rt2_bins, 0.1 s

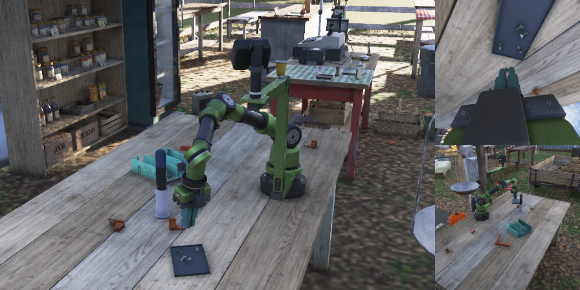R 165 504 87, 19 -12 -98, 54 84 0, 8. Camera -346 1702 771, 32 -89 -33, -94 -34 1

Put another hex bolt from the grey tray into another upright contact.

0 130 124 129 133 133 108 255
